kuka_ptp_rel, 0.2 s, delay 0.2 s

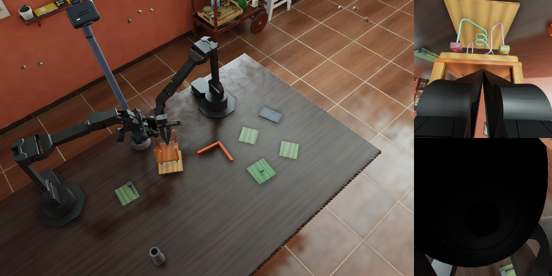R joints 78 4 85 -7 51 11, 184 24 275, 22 61 -76, 94 -35 0, 36. L joints 93 4 121 -62 50 -77, 173 69 119, 65 -37 -66, 50 86 1, 0. Camera 941 -272 1317, -46 34 -82, 63 77 -3

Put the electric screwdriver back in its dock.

R: PTP_REL {A1 -3.38, A2 1.43, A3 -1.76, A4 0.10, A5 0.45, A6 -0.06}
R: GRIP(31.3)
L: PTP_REL {A1 0.67, A2 -0.11, A3 -0.68, A4 1.03, A5 0.37, A6 -1.10}
